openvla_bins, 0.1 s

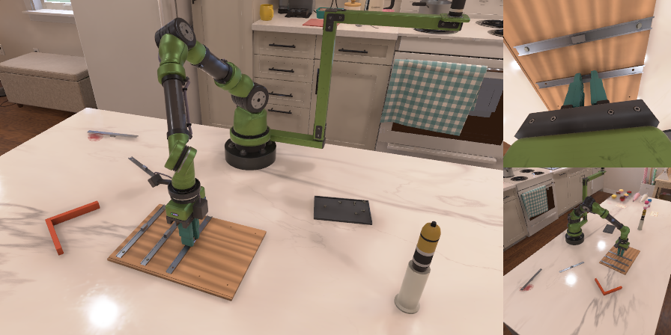R -145 164 865, 0 84 55, 36 -51 78, 17. Camera 632, -1 -84 -54

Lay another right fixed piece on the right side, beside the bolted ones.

128 128 128 128 128 128 81
